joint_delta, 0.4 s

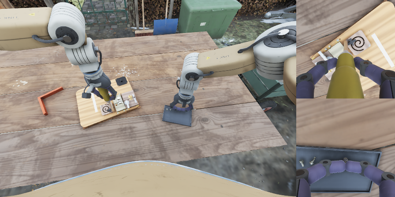R joints 89 6 -128 78 -56 5 -97, 399 -174 13, -2 -7 -100, -15 -99 8, 0, tips 0 -8 129, 0 6 129. L joints 95 22 -98 98 -83 2 65, 393 182 153, 1 0 -100, 19 98 0, 22, tips 0 20 145, 0 -19 146. Torso joints 513. Base. Head 0 57. Camera 92 0 609, 54 0 -84, 0 -100 0

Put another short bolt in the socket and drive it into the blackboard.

R514506507516491504506501t500503498i500494497 L501499500501499499502485t500470485i500544472 B500500500
